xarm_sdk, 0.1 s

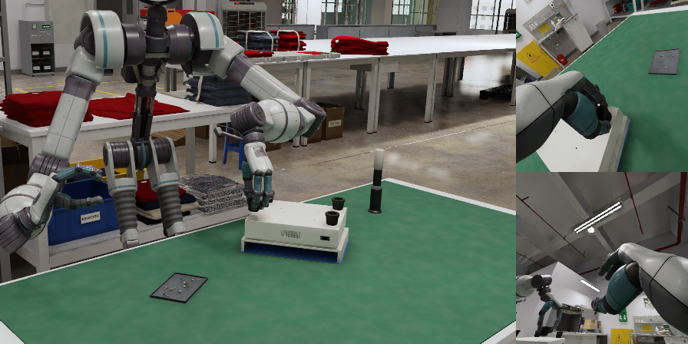R 685 -387 226, 26 97 0, 25 -7 97, 56, tips 21 20 153, 33 96 155, 9 96 155. L 737 63 148, -2 -5 -100, -100 0 2, 29, tips 22 -32 153, 34 -81 155, 9 -82 155. Base. Camera 2296 -789 715, -84 47 -26, 48 88 3
right.set_servo_cartesian([684.5, -386.9, 226.0, 89.9, -14.9, 164.9])
right.set_gripper_position(401)
right.move_thumb(21.3, 19.7, 153.4)
right.move_index(33.5, 96.5, 154.8)
right.move_middle(8.7, 96.0, 154.6)
left.set_servo_cartesian([737.4, 63.4, 147.6, 179.0, -3.0, -89.8])
left.set_gripper_position(209)
left.move_thumb(21.9, -31.7, 153.0)
left.move_index(33.6, -81.1, 154.6)
left.move_middle(9.2, -81.5, 155.3)
base.move(0.0, 0.0, 0.0)

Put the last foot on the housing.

right.set_servo_cartesian([684.4, -387.0, 226.2, 89.9, -14.9, 164.9])
right.move_thumb(21.5, 19.3, 153.4)
right.move_index(33.7, 95.8, 154.8)
right.move_middle(8.7, 95.4, 154.6)
left.set_servo_cartesian([738.6, 70.2, 145.9, 180.2, -0.4, -90.2])
left.set_gripper_position(101)
left.move_thumb(23.2, -45.8, 150.0)
left.move_index(32.8, -74.8, 152.5)
left.move_middle(8.2, -73.2, 151.9)
base.move(0.0, -0.1, 0.0)
